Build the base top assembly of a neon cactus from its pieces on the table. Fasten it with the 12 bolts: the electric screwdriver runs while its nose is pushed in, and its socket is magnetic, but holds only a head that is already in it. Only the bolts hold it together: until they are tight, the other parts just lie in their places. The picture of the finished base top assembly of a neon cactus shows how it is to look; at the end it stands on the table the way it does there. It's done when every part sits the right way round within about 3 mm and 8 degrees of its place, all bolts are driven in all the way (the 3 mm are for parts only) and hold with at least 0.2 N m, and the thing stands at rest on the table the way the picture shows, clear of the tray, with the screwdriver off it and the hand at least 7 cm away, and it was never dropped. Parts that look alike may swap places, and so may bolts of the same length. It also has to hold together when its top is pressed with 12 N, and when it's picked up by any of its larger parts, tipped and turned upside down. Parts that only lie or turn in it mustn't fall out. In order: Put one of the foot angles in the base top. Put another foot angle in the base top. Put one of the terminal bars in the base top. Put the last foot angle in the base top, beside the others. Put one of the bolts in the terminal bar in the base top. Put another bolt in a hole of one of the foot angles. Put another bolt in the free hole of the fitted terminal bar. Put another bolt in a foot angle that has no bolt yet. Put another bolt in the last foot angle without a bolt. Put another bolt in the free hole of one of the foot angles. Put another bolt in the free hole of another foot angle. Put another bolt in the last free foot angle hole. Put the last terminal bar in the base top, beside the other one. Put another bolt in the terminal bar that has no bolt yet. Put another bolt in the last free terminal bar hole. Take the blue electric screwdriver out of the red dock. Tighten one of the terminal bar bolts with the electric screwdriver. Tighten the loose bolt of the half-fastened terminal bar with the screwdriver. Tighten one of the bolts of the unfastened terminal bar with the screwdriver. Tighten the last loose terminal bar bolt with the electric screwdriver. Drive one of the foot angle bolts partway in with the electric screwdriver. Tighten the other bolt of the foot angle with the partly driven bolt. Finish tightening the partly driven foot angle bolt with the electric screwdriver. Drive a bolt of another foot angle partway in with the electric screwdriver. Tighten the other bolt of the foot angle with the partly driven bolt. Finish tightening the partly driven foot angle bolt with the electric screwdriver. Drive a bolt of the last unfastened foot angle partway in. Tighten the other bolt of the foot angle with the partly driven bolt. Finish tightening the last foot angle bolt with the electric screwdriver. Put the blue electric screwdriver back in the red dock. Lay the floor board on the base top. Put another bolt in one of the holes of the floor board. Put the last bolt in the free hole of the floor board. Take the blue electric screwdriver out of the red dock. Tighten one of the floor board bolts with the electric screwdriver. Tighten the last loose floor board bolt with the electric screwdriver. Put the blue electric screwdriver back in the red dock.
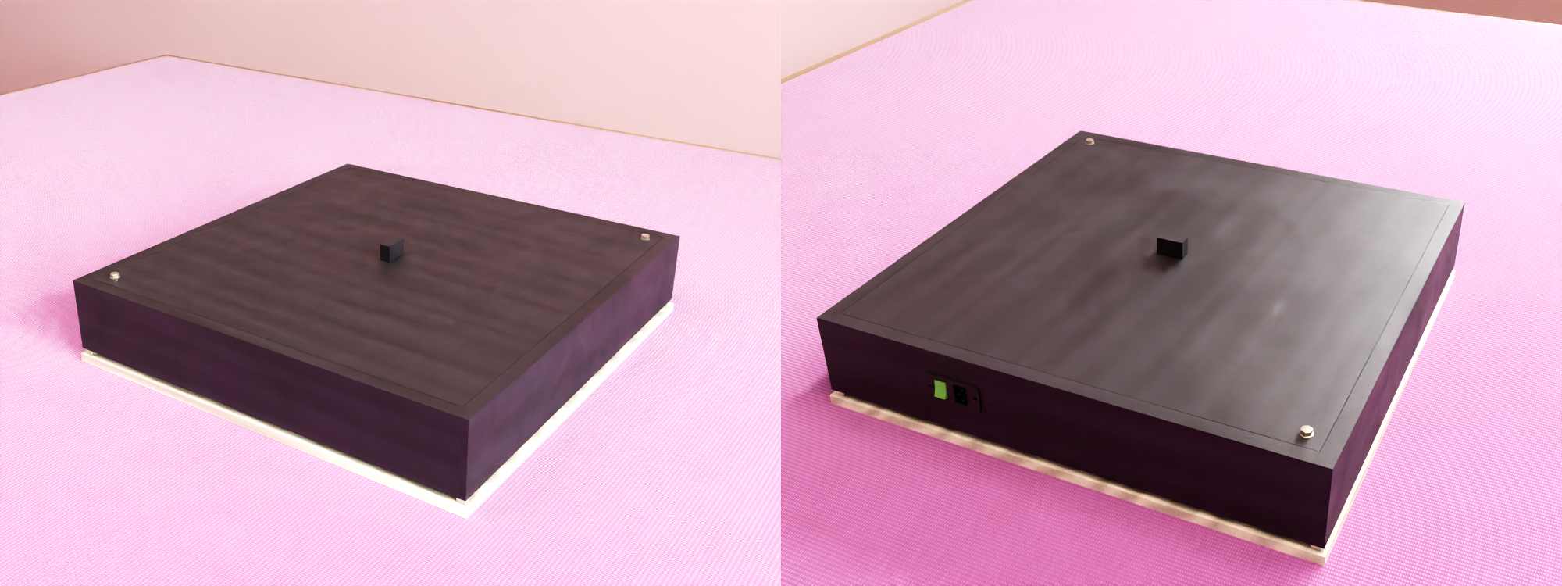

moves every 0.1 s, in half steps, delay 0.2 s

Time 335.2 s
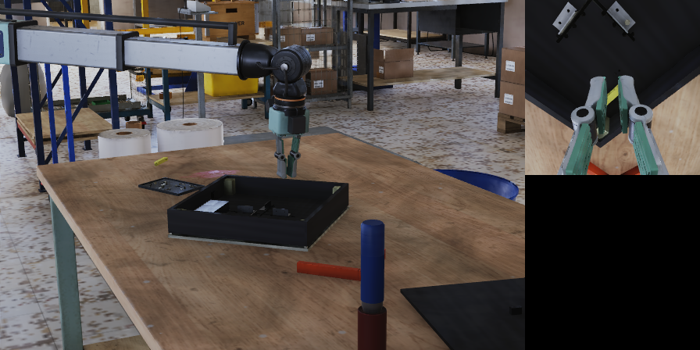C514 R510612702494600506589503545010e490554706

R469500538511450509500
R469500538511452509500
R469500538508452509500
R469502538508452509500
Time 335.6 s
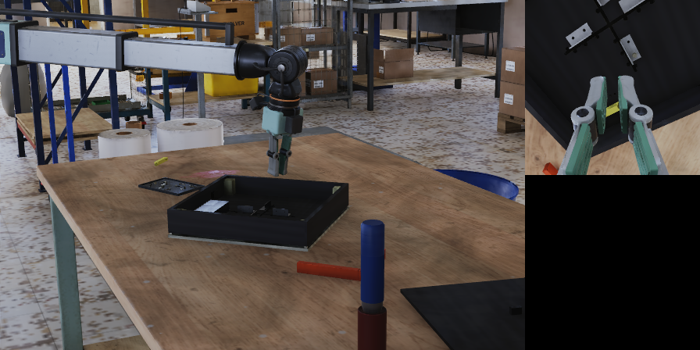C514 R505612708488599510574502567010e489554710

R469502535507450511500
R469502535507450511500
R469502535507450511500
R468502537506450513500
